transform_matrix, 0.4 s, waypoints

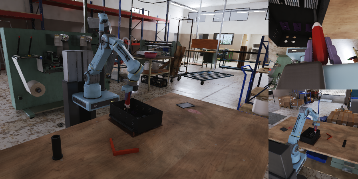R 583 -54 206, -20 -5 -98, 25 -97 0, 27. Base. Camera 1338 -778 559, -67 69 -28, 70 71 4
matrix: 0.946 0.253 -0.201 0.583 0.248 -0.968 -0.051 -0.054 -0.208 -0.002 -0.978 0.206; gripper: 0.027
base: 0.000 0.000 0.000

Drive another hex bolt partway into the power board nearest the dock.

matrix: 0.946 0.252 -0.203 0.588 0.247 -0.968 -0.052 -0.050 -0.209 -0.001 -0.978 0.229; gripper: 0.000
